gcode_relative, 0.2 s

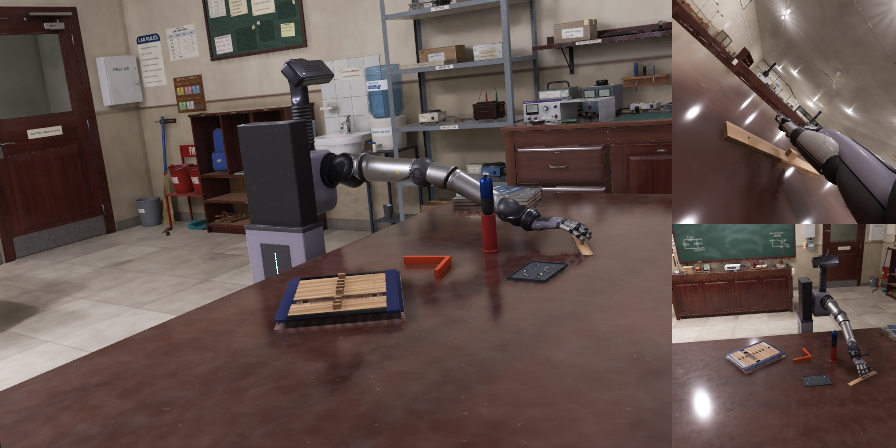R 83 -891 -4, 6 -54 -84, -18 -84 52, 16, tips 58 74 73, 25 99 98, 4 105 104, -16 99 99. Base. Camera -1803 -1594 526, 76 62 -20, 61 -79 -11

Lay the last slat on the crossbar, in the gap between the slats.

G91 G1 X-1.1 Y4.5 Z-6.2 A0.0 B0.0 C0.0 S15.9
